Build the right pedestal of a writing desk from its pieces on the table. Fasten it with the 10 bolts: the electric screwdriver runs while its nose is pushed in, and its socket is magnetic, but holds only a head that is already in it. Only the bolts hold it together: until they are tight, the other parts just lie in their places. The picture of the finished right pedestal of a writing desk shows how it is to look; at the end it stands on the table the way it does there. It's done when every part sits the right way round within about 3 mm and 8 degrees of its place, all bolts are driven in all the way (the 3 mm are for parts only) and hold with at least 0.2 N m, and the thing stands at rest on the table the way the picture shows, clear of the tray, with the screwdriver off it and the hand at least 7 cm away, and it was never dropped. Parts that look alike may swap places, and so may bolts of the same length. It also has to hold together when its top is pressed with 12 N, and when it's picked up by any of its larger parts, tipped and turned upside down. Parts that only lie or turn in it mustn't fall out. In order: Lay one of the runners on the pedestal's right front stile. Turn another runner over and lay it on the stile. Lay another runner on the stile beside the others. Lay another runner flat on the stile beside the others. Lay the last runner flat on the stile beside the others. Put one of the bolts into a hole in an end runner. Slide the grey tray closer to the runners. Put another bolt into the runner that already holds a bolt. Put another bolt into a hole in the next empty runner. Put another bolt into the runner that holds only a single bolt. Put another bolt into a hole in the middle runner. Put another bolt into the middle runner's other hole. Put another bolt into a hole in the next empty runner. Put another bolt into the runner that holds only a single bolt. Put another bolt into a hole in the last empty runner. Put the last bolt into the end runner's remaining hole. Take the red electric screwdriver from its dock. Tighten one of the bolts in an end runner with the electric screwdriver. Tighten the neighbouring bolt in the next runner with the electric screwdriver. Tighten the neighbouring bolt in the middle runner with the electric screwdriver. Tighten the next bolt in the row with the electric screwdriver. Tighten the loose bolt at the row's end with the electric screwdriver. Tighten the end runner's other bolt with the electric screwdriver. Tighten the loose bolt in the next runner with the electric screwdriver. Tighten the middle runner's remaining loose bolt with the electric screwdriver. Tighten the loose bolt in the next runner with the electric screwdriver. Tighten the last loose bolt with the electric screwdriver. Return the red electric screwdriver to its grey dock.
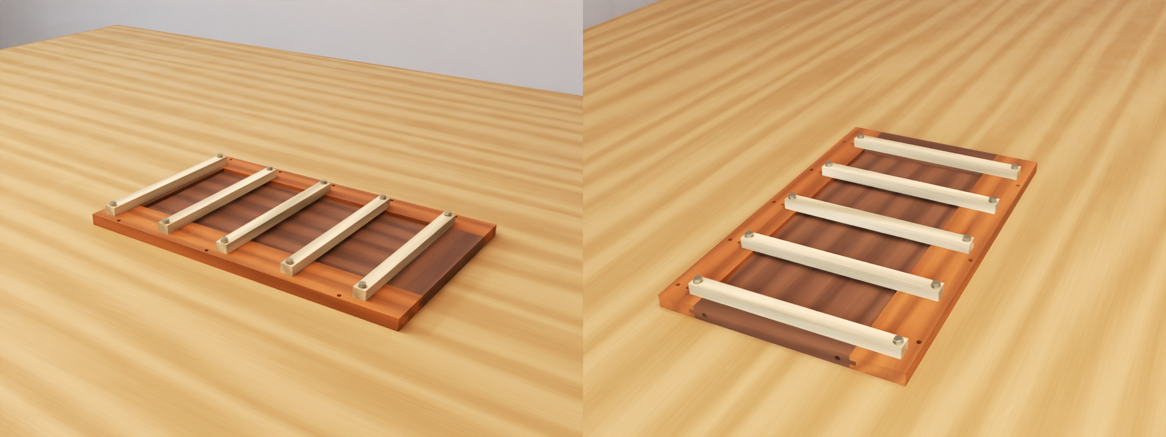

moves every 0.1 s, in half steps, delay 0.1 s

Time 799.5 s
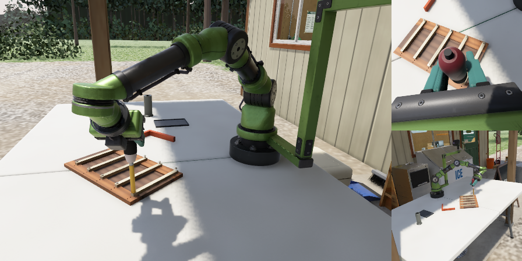C519 R465560402506561579600497494035e518504407

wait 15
R502506500
R502500500
R502498500
hold
R502508500
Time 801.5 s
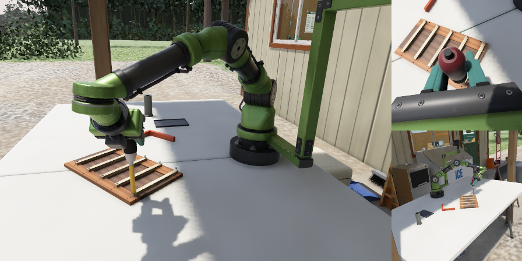C519 R465560402506561579600498494035e518504407

R500514500
R500514500
hold
hold
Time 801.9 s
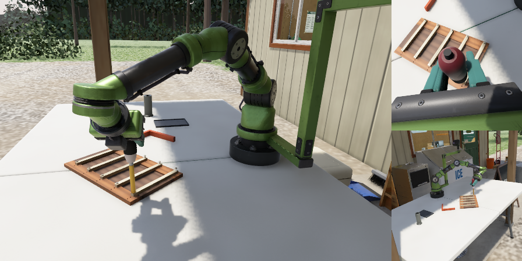C519 R465560402505561579600497495035e518504407

hold
hold
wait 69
R504508503498500500500
R505504505496500501500
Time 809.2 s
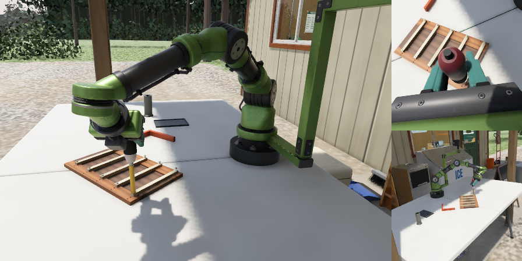C519 R465560402506561579600498494035e517505407

R509500508493500505500
R516502513490500510500
R521506518485502515500e521438539
R524510523480502518500
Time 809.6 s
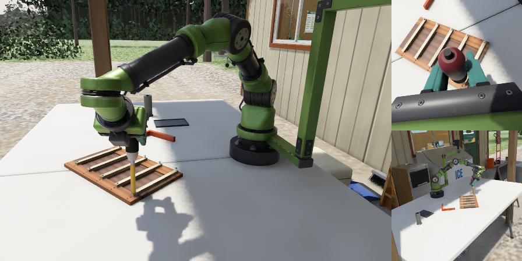C519 R467560404503565576600502495035e520498410

R524512523480500518500
R524514521480500517500
R524514521482500517500
R523514519483500515500
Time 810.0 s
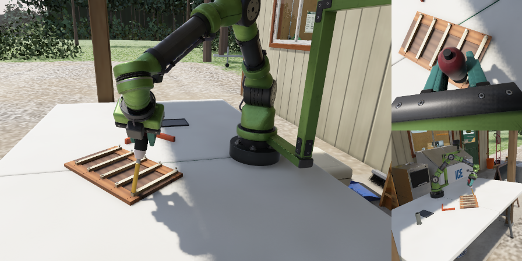C519 R471562409491576565598517493035e526484420

R519512516486500511500
R514506511491500506500
R509500508
R507494507501498496500
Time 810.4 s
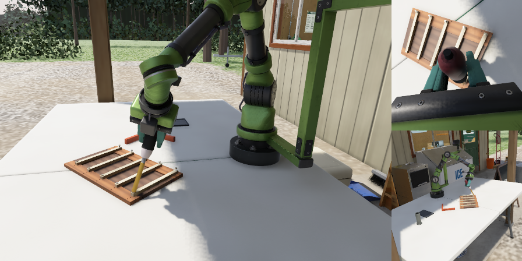C519 R475564412483581556596527490035e532477428

R507490514505492495500
R515480529514482493500
R527472548525472489500
R539468569534464482500
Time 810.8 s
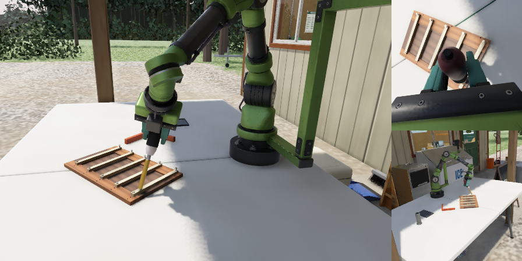C519 R477562416482579558597523498035e533476430

R542468576539462477500
R538472565535466478500e516482534
R528480546526476483500
R515490525514488491500
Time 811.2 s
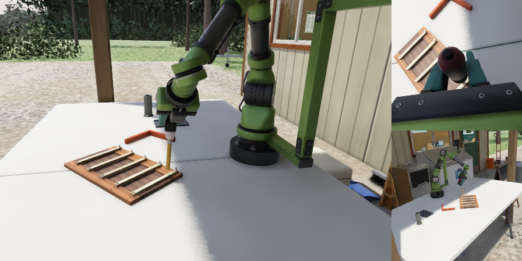C519 R486556430475566571596506528035e539471438

R508496510507496497500
hold
hold
hold
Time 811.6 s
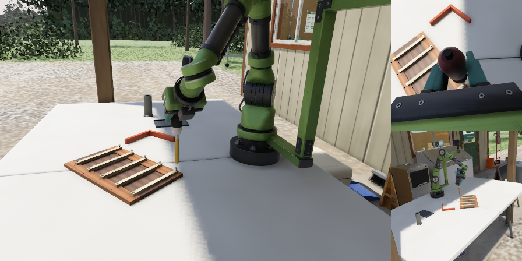C519 R488555434474562574594500533035e540470439

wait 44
R498502498
R499504494
R500506492
R500506492
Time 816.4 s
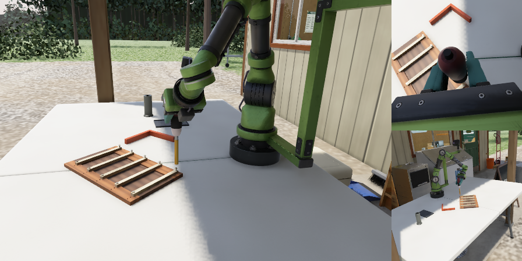C519 R488555433474562574594500533035e539470438

R497506493
R499508496
R500508498
R500506500
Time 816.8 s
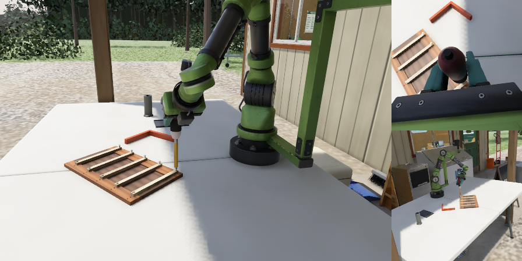C519 R487557432474562574594500533035e538471437

R500506500
R500506500
R500506500
R500508500
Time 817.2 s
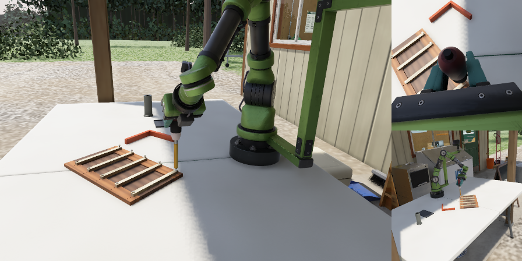C519 R487558432474562574594500533035e538472436

hold
hold
R502506500
R502508498
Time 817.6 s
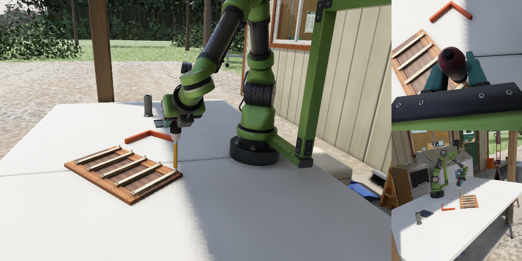C519 R487558432474561575594500533035e538472436

hold
hold
hold
R500506500
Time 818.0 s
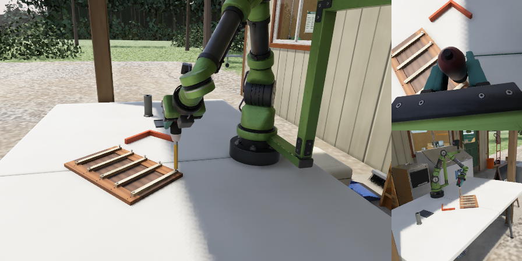C519 R487559431473562574594500533034e538472436

hold
hold
hold
hold
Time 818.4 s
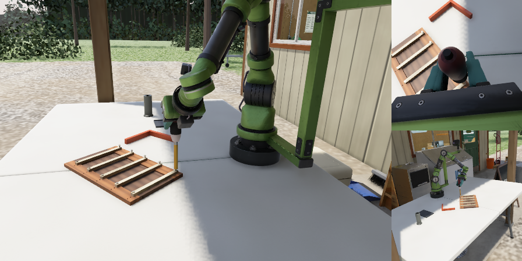C519 R487559431474562574594500533034e538472435

hold
hold
R502506500
hold
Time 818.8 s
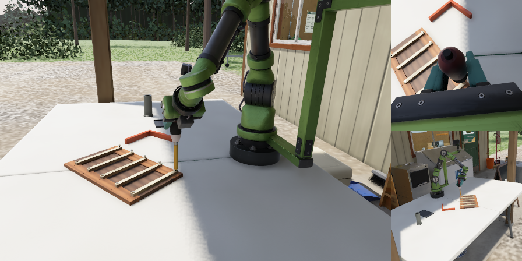C519 R487559431474562574594500533034e538472435

hold
hold
hold
hold
